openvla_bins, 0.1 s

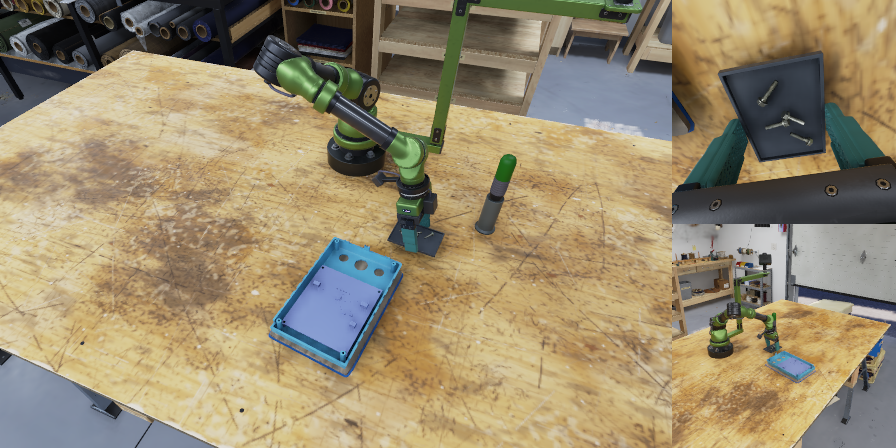R 190 23 940, 20 75 63, 46 -64 62, 78. Camera 1481, -2 -70 -72

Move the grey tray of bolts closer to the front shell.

117 124 132 128 128 128 184
